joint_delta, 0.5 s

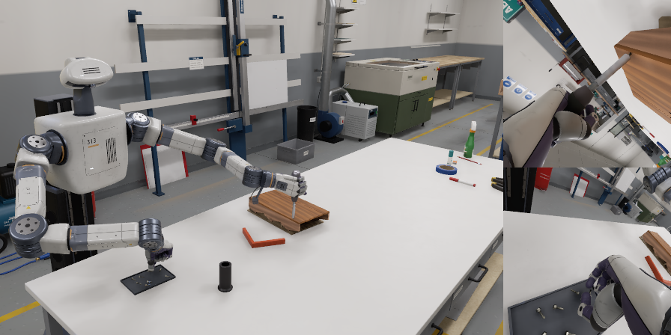R joints 57 36 -69 87 104 -81 -73, 470 -106 22, -10 1 -99, -45 89 5, 1, tips 18 35 107, 18 58 108, 7 44 74, -10 41 66, -21 39 60. L joints 60 46 -66 79 -10 -62 -9, 738 466 189, 34 94 -8, -92 34 18, 0, tips 35 -64 103, 20 -38 67, 5 -36 68, -9 -31 66, -21 -29 65. Torso joints 631. Base. Camera 1391 -1005 815, -50 80 -33, 85 53 3

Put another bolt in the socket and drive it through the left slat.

R500500500500500500500499t500501500i500500500m500500500r500500500l500500500 L501499501494502506497500t500498499i501493490m500493491r498489488l499488482 B500500500
